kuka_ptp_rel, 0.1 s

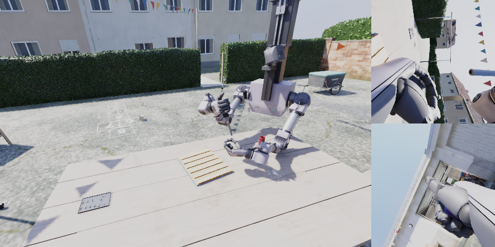R joints 60 -3 79 93 -66 52, 634 5 474, -44 83 34, 90 42 13, 0, tips 65 96 80, 21 37 69, 5 33 65, -11 31 63, -28 43 73. L joints 31 -8 84 85 -62 54, 625 -29 209, -18 -85 50, -90 35 27, 0, tips 16 -41 108, 21 -52 109, 5 -44 67, -12 -41 59, -28 -39 53. Torso joints 292. Base. Camera 1437 418 734, -66 -63 -41, -68 73 -5

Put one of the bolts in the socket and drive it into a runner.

R: PTP_REL {A1 -0.27, A2 0.08, A3 0.19, A4 0.10, A5 -0.04, A6 -0.08}
L: PTP_REL {A1 -0.24, A2 0.06, A3 -0.07, A4 0.23, A5 -0.01, A6 -0.35}
L: GRIP(0.1)
